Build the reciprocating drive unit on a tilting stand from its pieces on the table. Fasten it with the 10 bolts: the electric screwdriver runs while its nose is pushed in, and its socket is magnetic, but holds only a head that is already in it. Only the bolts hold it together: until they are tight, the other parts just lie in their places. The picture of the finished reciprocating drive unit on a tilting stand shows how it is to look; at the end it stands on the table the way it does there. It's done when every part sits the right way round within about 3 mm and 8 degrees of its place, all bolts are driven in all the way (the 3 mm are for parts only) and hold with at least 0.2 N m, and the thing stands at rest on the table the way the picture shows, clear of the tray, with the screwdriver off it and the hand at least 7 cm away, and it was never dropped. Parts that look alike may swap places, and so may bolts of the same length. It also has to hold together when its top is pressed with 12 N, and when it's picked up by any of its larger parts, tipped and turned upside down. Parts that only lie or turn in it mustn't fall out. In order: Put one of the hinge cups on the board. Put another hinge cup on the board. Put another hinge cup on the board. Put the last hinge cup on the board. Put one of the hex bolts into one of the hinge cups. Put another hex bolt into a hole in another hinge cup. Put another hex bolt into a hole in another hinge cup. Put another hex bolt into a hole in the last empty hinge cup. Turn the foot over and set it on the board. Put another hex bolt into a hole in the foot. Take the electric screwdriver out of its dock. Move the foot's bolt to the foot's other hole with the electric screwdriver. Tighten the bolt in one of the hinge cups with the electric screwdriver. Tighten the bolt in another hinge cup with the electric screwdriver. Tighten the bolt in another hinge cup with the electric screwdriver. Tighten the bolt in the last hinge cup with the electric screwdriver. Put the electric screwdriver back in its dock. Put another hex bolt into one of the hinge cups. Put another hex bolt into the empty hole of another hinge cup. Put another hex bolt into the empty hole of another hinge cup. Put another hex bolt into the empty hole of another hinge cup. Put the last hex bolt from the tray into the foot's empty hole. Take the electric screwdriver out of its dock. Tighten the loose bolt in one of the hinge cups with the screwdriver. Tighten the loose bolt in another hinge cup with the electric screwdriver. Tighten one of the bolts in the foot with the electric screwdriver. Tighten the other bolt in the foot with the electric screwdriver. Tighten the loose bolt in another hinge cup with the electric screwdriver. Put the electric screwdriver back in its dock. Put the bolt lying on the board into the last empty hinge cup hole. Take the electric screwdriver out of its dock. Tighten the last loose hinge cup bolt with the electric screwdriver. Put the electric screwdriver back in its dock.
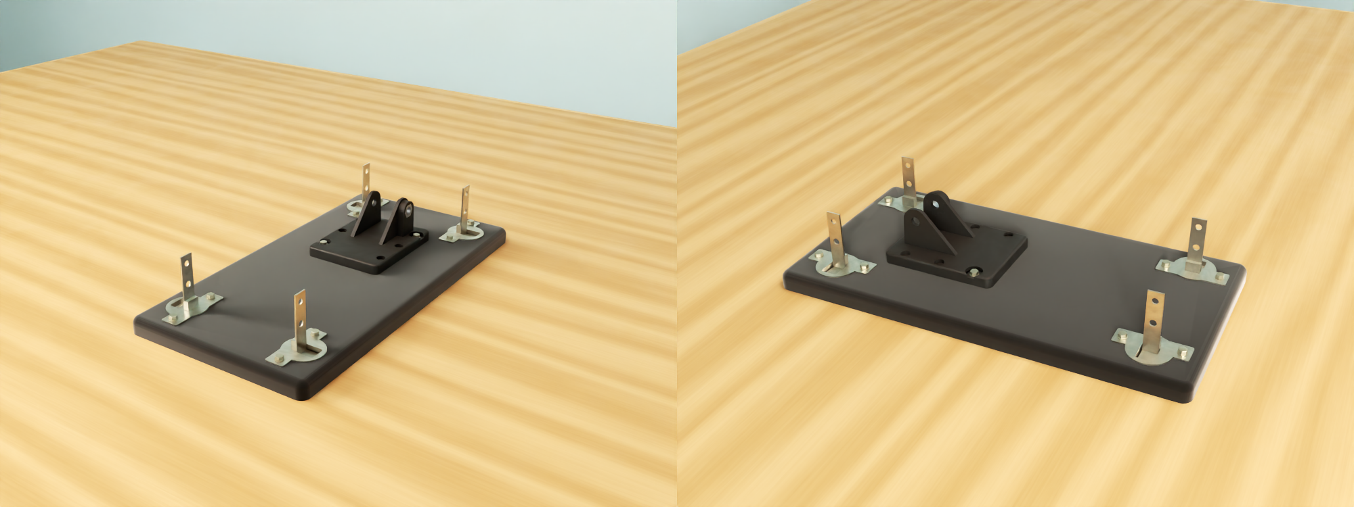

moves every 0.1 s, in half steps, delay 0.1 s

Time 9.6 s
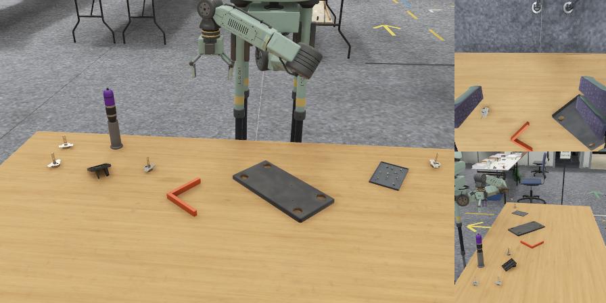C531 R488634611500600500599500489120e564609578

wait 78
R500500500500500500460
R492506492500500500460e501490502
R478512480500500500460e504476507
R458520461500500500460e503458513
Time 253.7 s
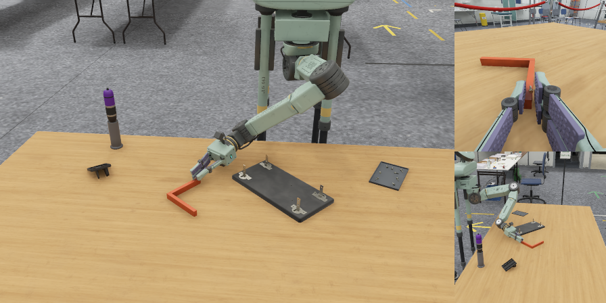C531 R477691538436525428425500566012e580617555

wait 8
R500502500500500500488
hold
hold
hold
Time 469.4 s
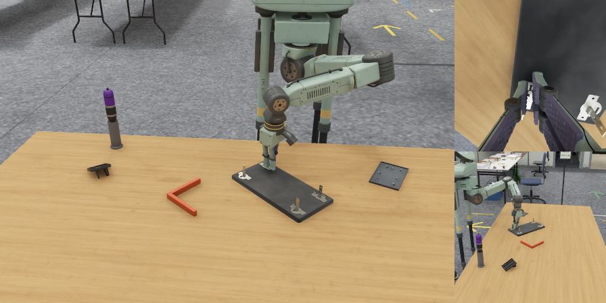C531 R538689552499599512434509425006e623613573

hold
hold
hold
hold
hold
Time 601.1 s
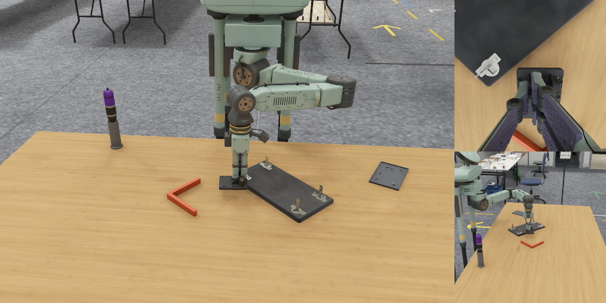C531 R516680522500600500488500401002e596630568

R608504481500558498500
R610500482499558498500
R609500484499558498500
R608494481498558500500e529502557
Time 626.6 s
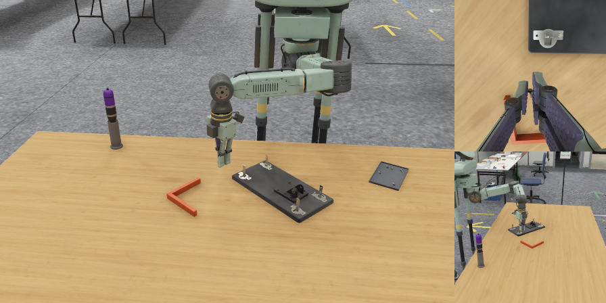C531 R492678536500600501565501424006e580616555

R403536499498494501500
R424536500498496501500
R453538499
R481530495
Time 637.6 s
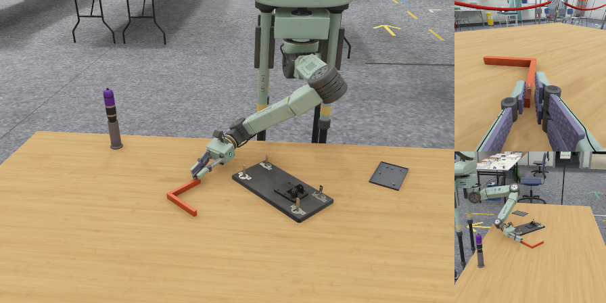C531 R477690538440526425422500562013e579620554

R497502497
hold
hold
hold
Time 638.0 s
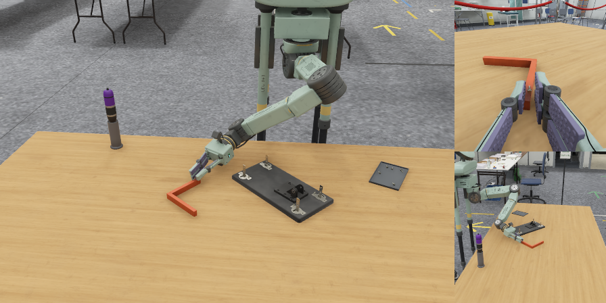C531 R477691538440526424422500562013e579620554

hold
hold
hold
hold
hold
R500500498
hold
R500498498
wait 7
R500500500500500500487
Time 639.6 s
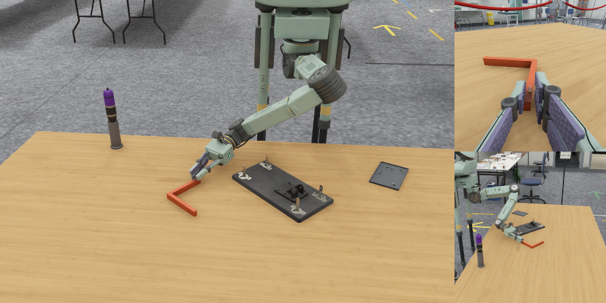C531 R477690538440526424422500562013e579620554

hold
hold
hold
hold
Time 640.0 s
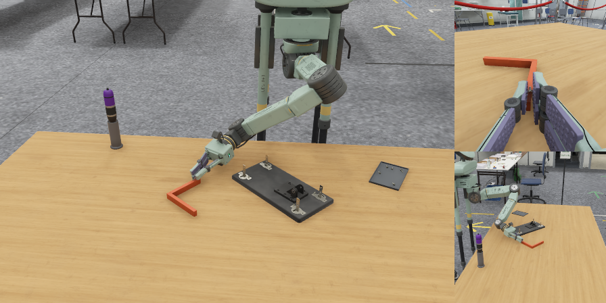C531 R477690538440526424422500562006e579620554

hold
hold
hold
hold
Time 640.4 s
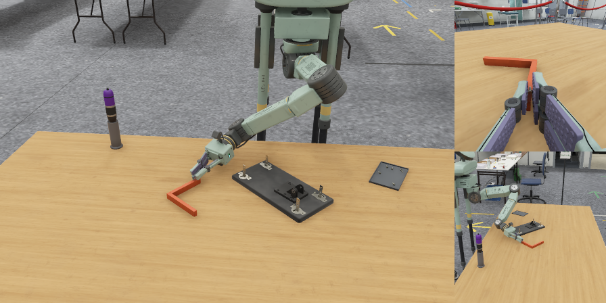C531 R477690538440526424422500562005e579620554

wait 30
R500498500
R500494500
R500482500
R500470498502500499500
R507464498507500496500
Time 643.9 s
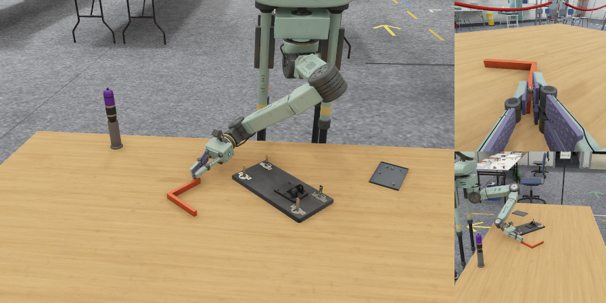C531 R477687538440526425422500562005e580617554

R515460498513500491500e534450514
R526462496520500484500e554446522
R536466495526502480500e567440531
R543468494530502479500e567432539
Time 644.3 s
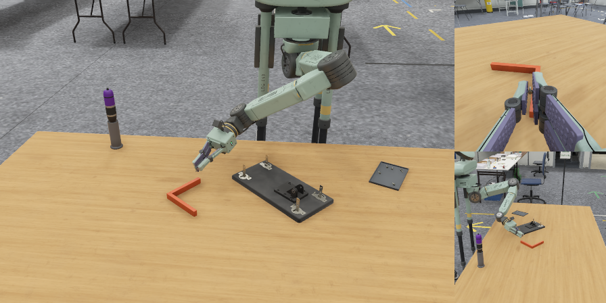C531 R483679537444545430422500563005e590606558

R543466494532502479500e559428543
R542468496535496484500e554444540
R540470495542488490500e552466533
R542472496548478497500e554502522
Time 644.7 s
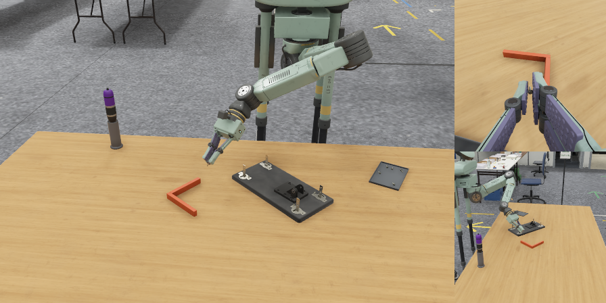C531 R491672536452567443419492558005e601595566

R545474495550468504500e555538510
R549482494554460505500e554570497
R551492492555456503500e536562495
R551498492551454500500
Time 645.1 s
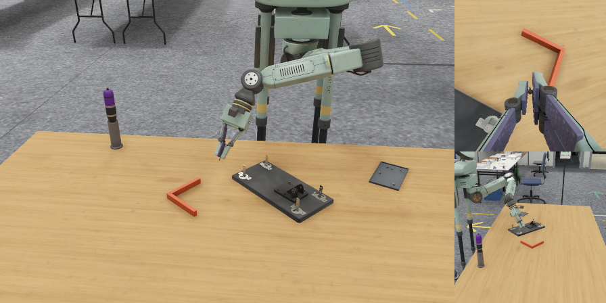C531 R501668534464584459408473527005e612604567

R553500493550450498500
R555502495549448494500
R556504497546448491500
R558504498544446488500e494490499
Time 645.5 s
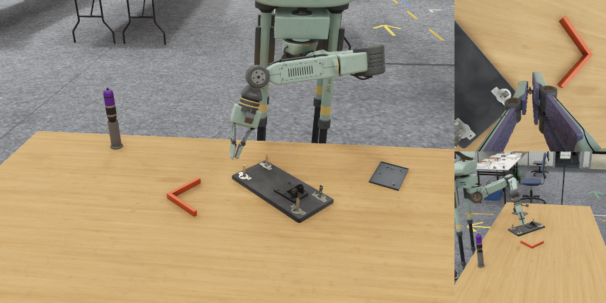C531 R512668534478595479405475484005e613605567

R556504497541446485500
R555502495534446486500
R553504493528444488500e499490504
R554502491518444494500e517504508
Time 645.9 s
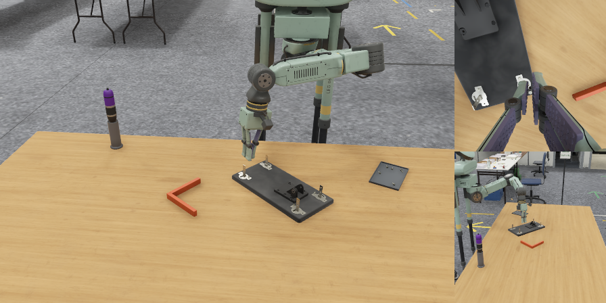C531 R522668532490599495415489448005e612603568

R556502491511444497500e532520512
R556502491506444499500
R551504492506444501500
R551504492506444501500e533490527
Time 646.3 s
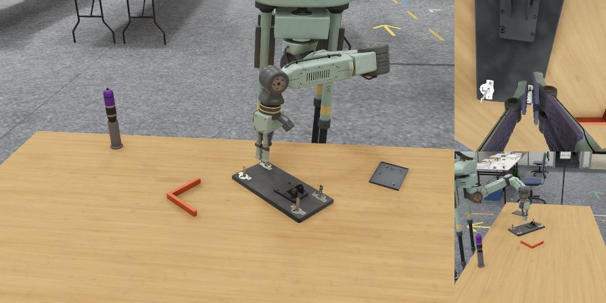C531 R534669530492600498446493416005e619606571

R555510493506444501500
R556514491504444501500
R552516490504444501500e529494526
R550516490504444501500
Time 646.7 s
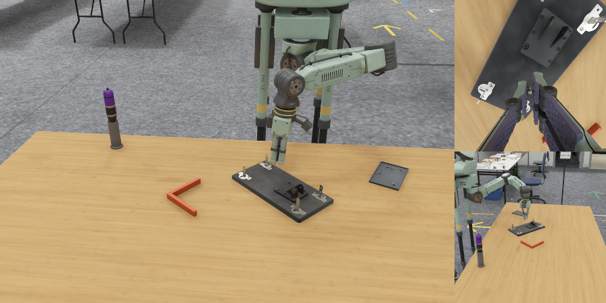C531 R543671529492600498478496402005e626604577

R548512491504444501500
R543516494504450501500e521494522
R535526498504460501500
R521538499502476500500
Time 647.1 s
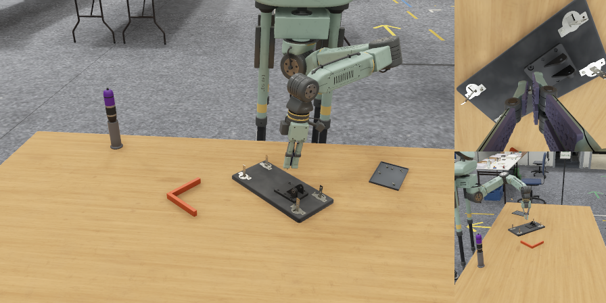C531 R553676527492600498516499401005e631604581

R511546499500488500500
R502544499
R498530500e498508493
R500516502
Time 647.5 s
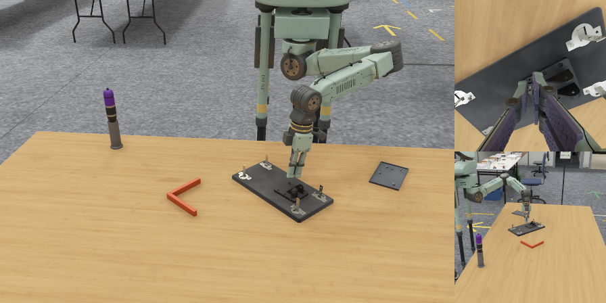C531 R553683527492600497519499402005e631607580

R500506500500500500500
hold
hold
hold
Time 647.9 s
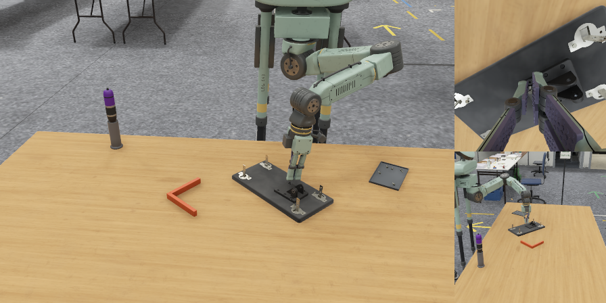C531 R553684527492600497519499402005e631607580

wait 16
R498502500496500499500
R498506501494500499500
R500510502
R502510500
R500510498
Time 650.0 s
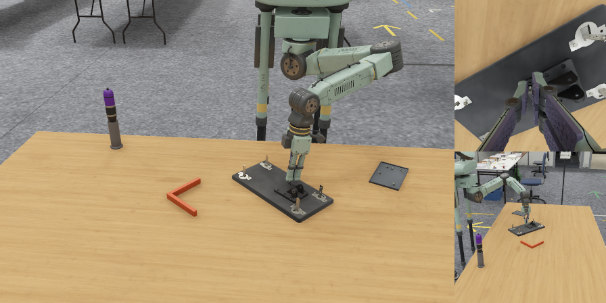C531 R553686527493600495519496402005e632607580

R500506498
R500504500
R500502500
hold
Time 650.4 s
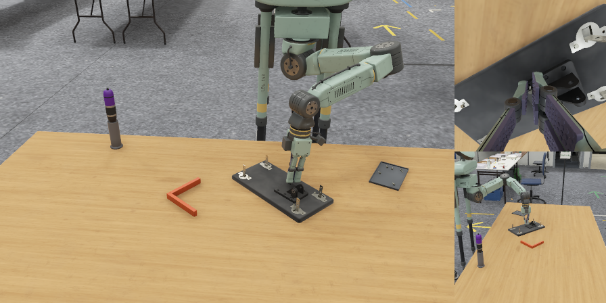C531 R553687527493600495519496402005e632608580

R500502500
R500504500
R500504500
R500504500
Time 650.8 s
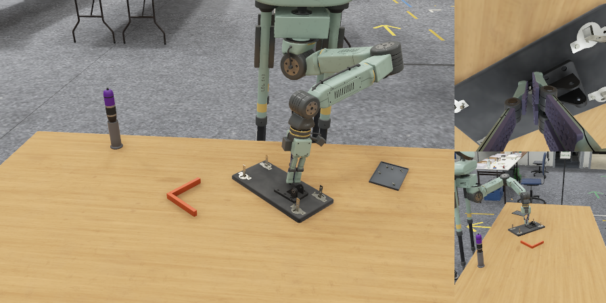C531 R553687527492600495519496402005e632608580

R500504500
R500504500
R500500500
hold
